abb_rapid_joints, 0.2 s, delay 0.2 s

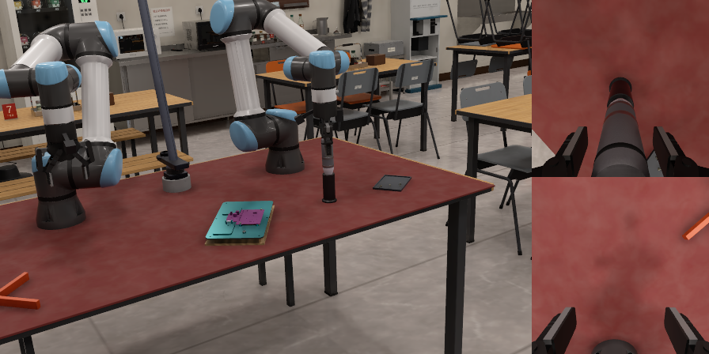R joints -27 -27 128 101 90 -28, 378 -437 986, 0 -1 -100, 0 -100 1, 81. L joints -7 -10 125 116 91 -127, 458 337 937, 1 2 -100, -87 50 0, 62. Camera 1955 -729 1427, -83 47 -30, 50 86 -6
T_ROB_R: MoveAbsJ [-27.5,-27.2,128.2,100.9,90.3,-27.6], vmax, fine, tool0;
T_ROB_R: g_MoveTo 80.7;
T_ROB_L: MoveAbsJ [-6.8,-9.6,124.7,115.5,90.7,-126.8], vmax, fine, tool0;
T_ROB_L: g_MoveTo 62.4;

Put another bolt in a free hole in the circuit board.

T_ROB_L: MoveAbsJ [-6.8,-10.5,123.3,113.3,90.7,-126.8], vmax, fine, tool0;
T_ROB_L: g_MoveTo 62.5;
